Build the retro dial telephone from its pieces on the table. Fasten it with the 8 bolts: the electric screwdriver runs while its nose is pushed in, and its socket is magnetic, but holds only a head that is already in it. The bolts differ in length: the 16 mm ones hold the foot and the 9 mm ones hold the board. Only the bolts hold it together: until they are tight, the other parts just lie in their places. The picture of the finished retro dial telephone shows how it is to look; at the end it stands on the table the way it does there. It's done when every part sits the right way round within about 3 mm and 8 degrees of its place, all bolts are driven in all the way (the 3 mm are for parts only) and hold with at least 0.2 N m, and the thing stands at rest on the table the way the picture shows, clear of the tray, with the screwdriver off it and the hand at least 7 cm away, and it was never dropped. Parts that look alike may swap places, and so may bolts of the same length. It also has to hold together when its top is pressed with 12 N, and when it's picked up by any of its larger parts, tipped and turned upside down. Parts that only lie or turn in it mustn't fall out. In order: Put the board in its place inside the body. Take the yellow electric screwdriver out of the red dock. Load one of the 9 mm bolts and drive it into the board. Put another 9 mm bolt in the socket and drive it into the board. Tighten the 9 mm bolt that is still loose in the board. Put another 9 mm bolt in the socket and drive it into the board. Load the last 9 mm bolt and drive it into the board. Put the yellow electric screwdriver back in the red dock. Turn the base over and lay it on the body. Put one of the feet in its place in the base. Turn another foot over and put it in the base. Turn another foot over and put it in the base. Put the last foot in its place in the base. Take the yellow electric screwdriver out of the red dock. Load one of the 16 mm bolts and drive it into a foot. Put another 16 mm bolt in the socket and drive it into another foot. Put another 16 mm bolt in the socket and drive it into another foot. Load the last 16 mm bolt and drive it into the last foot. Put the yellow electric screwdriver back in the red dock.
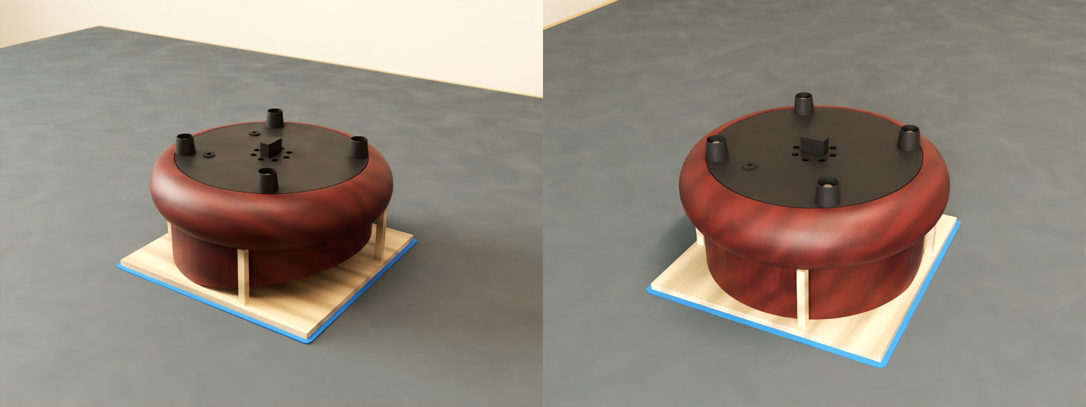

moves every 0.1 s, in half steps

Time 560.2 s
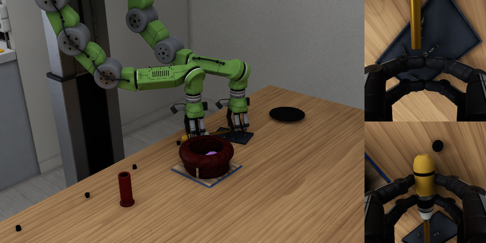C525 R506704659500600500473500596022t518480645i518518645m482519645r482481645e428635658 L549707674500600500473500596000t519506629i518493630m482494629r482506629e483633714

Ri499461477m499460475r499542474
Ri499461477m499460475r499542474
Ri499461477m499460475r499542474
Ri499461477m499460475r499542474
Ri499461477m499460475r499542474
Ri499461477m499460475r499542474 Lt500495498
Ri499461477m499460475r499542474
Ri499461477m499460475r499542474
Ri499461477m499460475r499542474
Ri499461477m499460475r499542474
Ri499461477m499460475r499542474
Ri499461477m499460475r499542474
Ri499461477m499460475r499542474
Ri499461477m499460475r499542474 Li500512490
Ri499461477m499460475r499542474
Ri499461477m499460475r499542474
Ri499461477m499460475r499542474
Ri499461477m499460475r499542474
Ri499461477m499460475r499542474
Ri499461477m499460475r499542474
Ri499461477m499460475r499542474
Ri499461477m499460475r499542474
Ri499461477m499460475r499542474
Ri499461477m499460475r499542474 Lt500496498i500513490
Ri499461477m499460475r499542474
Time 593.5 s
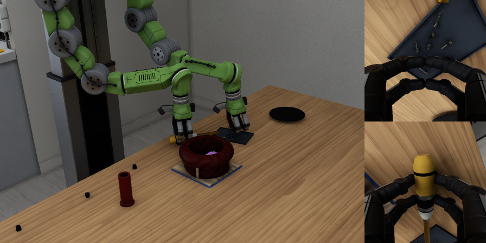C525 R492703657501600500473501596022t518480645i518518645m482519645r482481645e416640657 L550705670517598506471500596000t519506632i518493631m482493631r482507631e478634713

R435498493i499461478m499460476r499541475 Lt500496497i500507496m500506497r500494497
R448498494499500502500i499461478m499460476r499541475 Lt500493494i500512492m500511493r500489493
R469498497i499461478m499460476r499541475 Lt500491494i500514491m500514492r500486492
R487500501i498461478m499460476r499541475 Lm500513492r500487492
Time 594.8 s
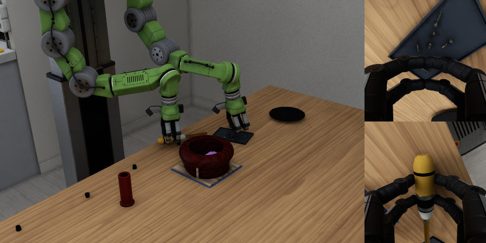C525 R483704656500600499473501596022t518480645i518518645m482519645r482481645e406642657 L550705670518598506471500596000t519505630i518494630m482495630r482506630e478634713

Ri498461478m499460476r499541475
Ri498461478m498460476r499541475
Ri498461478m498460476r499541475
Ri498461478m498460476r499541475
Ri498461478m498460476r498541475
Ri498461478m498460476r498541475
Ri498461478m498460476r498541475
Ri498461478m498460476r498541475
Ri498461478m498460476r498541475
Ri498461478m498460476r498541475
Ri498461478m498460476r498541475
Ri498461478m498460476r498541475
Ri498461478m498460476r498541475
Ri498461478m498460476r498541475
Ri498461478m498460476r498541475
Ri498461478m498460476r498541475
Ri498461478m498460476r498541475
Ri498461478m498460476r498541475
Ri498461478m498460476r498541475 L497500501499512502500t499493495i500511493m500511493r500489493
Ri498461478m498460476r498541475 L495502498500534509500t499499497i500504496m500504496r500496496
Ri498461478m498460476r498541475 L491504496500548515500t500504500i500497500m500497500r500503500
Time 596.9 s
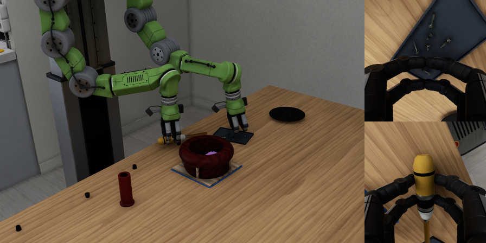C525 R483704656500600499473501596022t518480645i518518645m482519645r482481645e406642657 L550705669514599503488499599000t518506630i518494629m482494630r482506630e478634713

Ri498461478m498460476r498541475 L490504498498554514500t500508501i500492501m500492501r500507501
Ri498461478m498460476r498541475 L492504499498542510500r500507501
Ri498461478m498460476r498541475 L496500500498518505500
Ri498461478m498460476r498541475 L496498500499504502500
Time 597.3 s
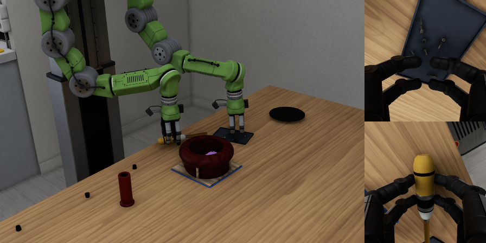C525 R483704656500600499473501596022t518480645i518518645m482519645r482481645e406642657 L549706669508600499512500599010t518513631i518487631m482487631r482513631e480634713

Ri498461478m498460476r498541475
Ri498461478m498460476r498541475
Ri498461478m498460476r498541475
Ri498461478m498460476r498541475
Ri498461478m498460476r498541475
Ri498461478m498460476r498541475
Ri498461478m498460476r498541475
Ri498461478m498460476r498541475
Ri498461478m498460476r498541475
Ri498461478m498460476r498541475
Ri498461478m498460476r498541475
Ri498461478m498460476r498541475
Ri498461478m498460476r498541475
Ri498461478m498460476r498541475
Ri498461478m498460476r498541475
Ri498461478m498460476r498541475
Ri498461478m498460476r498541475
Ri498461478m498460476r498541475
Ri498461478m498460476r498541475
Rt501528485i498461478m498460476r498541475
Ri498461478m498460476r498541475
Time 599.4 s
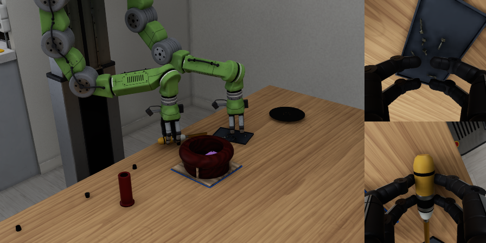C525 R483704656500600499473501596022t519480645i518518645m482519645r482481645e406642657 L548706669508600499512500599011t518513631i518487631m482487631r482514631e480634713

Ri498461478m498460476r498541475
Ri498461478m498460476r498541475
Rt500527486i498461477m498460475r498541475
Ri498461477m498460475r498541475
Ri498461477m498460475r498541475
Ri498461477m498460475r498541475
Ri498461477m498460475r498541475
Ri498461477m499460475r499541475
Ri499461477m499460475r499541475
Ri499461477m499460475r499541475
Ri499461477m499460475r499541475
Ri499461477m499460475r499541475
Ri499461477m499460475r499541475
Rt499527486i499461477m499460475r499541475
Ri499461477m499460475r499541474
Ri499461477m499460475r499541475
